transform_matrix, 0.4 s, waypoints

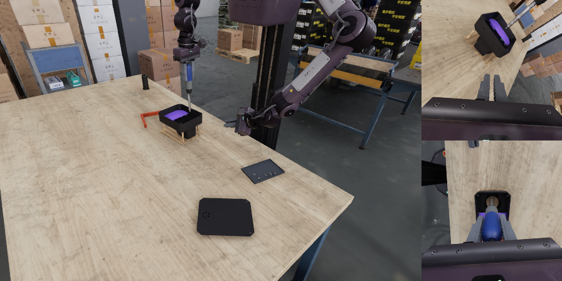R 417 -33 1064, -1 0 -100, 97 23 -1, 30. L 334 135 883, 16 -88 -46, -64 -44 63, 7. Base. Camera 962 785 1394, -53 -64 -55, -78 63 1
right matrix: -0.230 0.973 -0.009 0.417 0.973 0.230 -0.001 -0.033 0.001 -0.009 -1.000 1.064; gripper: 0.030
left matrix: 0.754 -0.638 0.159 0.334 -0.191 -0.445 -0.875 0.135 0.629 0.629 -0.457 0.883; gripper: 0.007
base: 0.000 0.000 0.000

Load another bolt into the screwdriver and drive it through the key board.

right matrix: -0.254 0.967 -0.001 0.482 0.967 0.254 0.000 -0.092 0.000 -0.001 -1.000 1.056; gripper: 0.000
left matrix: 0.988 -0.066 0.143 0.345 0.068 -0.639 -0.766 0.171 0.142 0.766 -0.627 0.870; gripper: 0.009
